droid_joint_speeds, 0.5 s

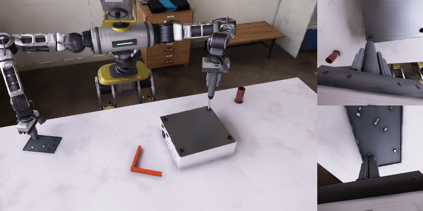R joints 28 99 -60 110 -93 58 -55, 284 -479 775, -1 1 -100, 93 -36 -1, 2. L joints 111 75 -95 111 -79 102 20, 376 348 999, 1 0 -100, -30 -96 0, 30. Torso joints 355. Base. Camera 1271 -139 1710, -74 19 -65, 25 97 0

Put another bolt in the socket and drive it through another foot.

[0.00, 0.00, 0.00, 0.00, 0.00, 0.00, 0.00, 1.00, -0.01, 0.00, 0.00, 0.00, -0.01, 0.00, -0.01, 1.00, 0.000, 0.000, 0.000, 0.000]
